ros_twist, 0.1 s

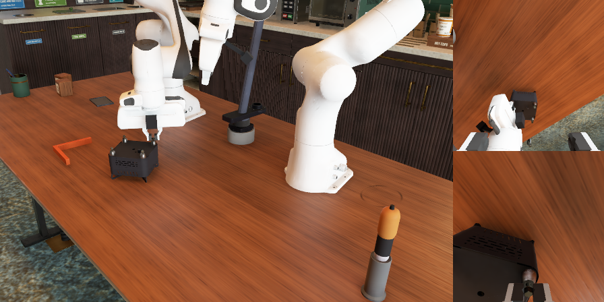R 362 -19 869, 0 0 -100, -83 55 0, 9. L 288 158 1085, 12 -13 -98, 73 68 0, 80. Camera 975 980 1368, -61 -66 -43, -74 67 1

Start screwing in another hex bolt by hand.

right_twist: {linear: {x: 0.001, y: 0.001, z: -0.011}, angular: {x: -0.01, y: -0.01, z: -1.37}}
right_gripper: {position: 0.008}
left_twist: {linear: {x: 0.000, y: 0.000, z: 0.000}, angular: {x: 0.00, y: 0.00, z: 0.00}}
left_gripper: {position: 0.080}
